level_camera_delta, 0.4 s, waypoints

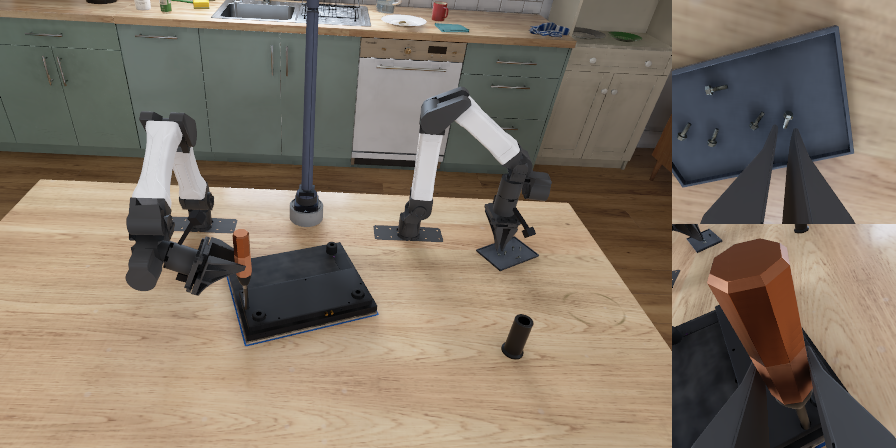R -164 672 785, 93 37 1, 1 0 -100, 31. L 498 823 1066, 0 100 -1, -100 0 -4, 11. Camera 850, 3 58 81, 100 -5 0

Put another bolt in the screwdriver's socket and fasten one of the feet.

R500502501499499500490 L500500500500500500500
